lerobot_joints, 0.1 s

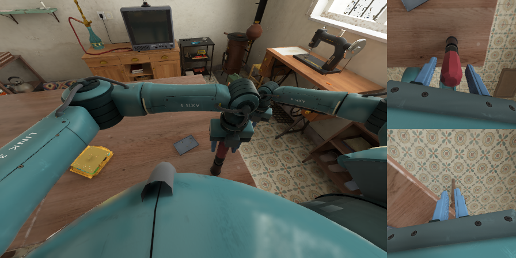R joints 72 62 -91 88 -99 73 57, 467 -380 76, 0 -1 -100, -49 -87 1, 13. L joints 85 -13 -90 88 -95 91 88, 305 -158 198, 0 1 -100, -24 -97 -1, 58. Torso joints 414. Base. Camera 104 -15 577, 62 -12 -77, -20 -98 0
{"right_j1.pos": 71.6, "right_j2.pos": 61.9, "right_j3.pos": -91.1, "right_j4.pos": 88.2, "right_j5.pos": -99.1, "right_j6.pos": 72.7, "right_j7.pos": 57.4, "right_grip.pos": 11, "left_j1.pos": 84.8, "left_j2.pos": -13.3, "left_j3.pos": -89.9, "left_j4.pos": 88.4, "left_j5.pos": -94.9, "left_j6.pos": 91.3, "left_j7.pos": 87.8, "left_grip.pos": 53, "t1.pos": 414.3, "forward.pos": 0.0, "left.pos": 0.0, "turn_left.pos": 0.0}

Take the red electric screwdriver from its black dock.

{"right_j1.pos": 71.6, "right_j2.pos": 61.9, "right_j3.pos": -91.1, "right_j4.pos": 88.2, "right_j5.pos": -99.1, "right_j6.pos": 72.7, "right_j7.pos": 57.4, "right_grip.pos": 11, "left_j1.pos": 83.1, "left_j2.pos": -13.1, "left_j3.pos": -92.0, "left_j4.pos": 88.3, "left_j5.pos": -96.6, "left_j6.pos": 89.5, "left_j7.pos": 87.6, "left_grip.pos": 53, "t1.pos": 414.3, "forward.pos": 0.0, "left.pos": 0.0, "turn_left.pos": 0.0}
